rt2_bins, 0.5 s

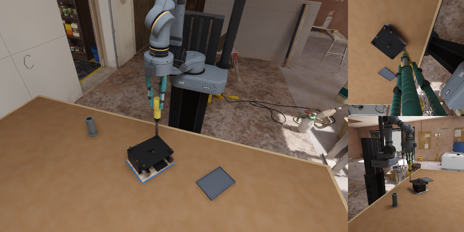R 419 -67 275, 1 0 -100, -61 -79 -1, 34. Base. Camera 998 124 704, -76 -16 -63, -26 96 8

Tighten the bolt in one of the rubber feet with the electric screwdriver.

0 128 128 126 128 128 128 255 128 128 128
